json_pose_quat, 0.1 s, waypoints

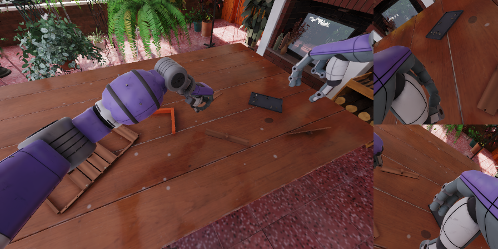R 484 -300 253, 0 0 -100, 98 21 0, 48, tips 15 15 124, 24 78 125, 6 78 125, -10 40 66. L 591 -66 79, 5 -6 -100, -59 81 -7, 0, tips 18 -41 106, 19 -53 107, 6 -45 62, -10 -43 56. Base. Head -1 50. Camera 182 -1 478, 64 -1 -77, -1 -100 0
{"right": {"position": [0.484, -0.300, 0.253], "rotation": [0.001, 0.629, 0.777, 0.000], "gripper": 0.048, "thumb": [0.015, 0.015, 0.124], "index": [0.024, 0.078, 0.125], "middle": [0.006, 0.078, 0.125], "ring": [-0.010, 0.040, 0.066]}, "left": {"position": [0.591, -0.066, 0.079], "rotation": [0.014, -0.309, 0.950, -0.034], "gripper": 0.000, "thumb": [0.018, -0.041, 0.106], "index": [0.019, -0.053, 0.107], "middle": [0.006, -0.045, 0.062], "ring": [-0.010, -0.043, 0.056]}, "base": [0.000, 0.000, 0.000], "head": [-0.010, 0.873]}

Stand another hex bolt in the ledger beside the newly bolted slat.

{"right": {"position": [0.485, -0.299, 0.253], "gripper": 0.047, "thumb": [0.015, 0.016, 0.124], "ring": [-0.010, 0.040, 0.065]}, "left": {"thumb": [0.018, -0.044, 0.104], "index": [0.019, -0.051, 0.106], "ring": [-0.010, -0.042, 0.056]}, "base": [-0.029, 0.068, 0.092], "head": [-0.012, 0.873]}
